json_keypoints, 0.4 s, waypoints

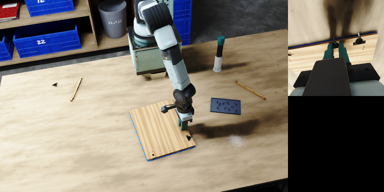R 469 32 26, 0 0 -100, 99 11 0, 19. Camera 1352 -247 1173, -70 9 -71, 18 98 -6
{"arm": {"points": [469.1, 31.9, 146.3, 449.7, 29.5, 26.4, 488.1, 33.5, 26.3]}}

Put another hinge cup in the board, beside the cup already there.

{"arm": {"points": [469.6, 32.9, 148.3, 450.2, 30.5, 28.3, 488.6, 34.5, 28.3]}}
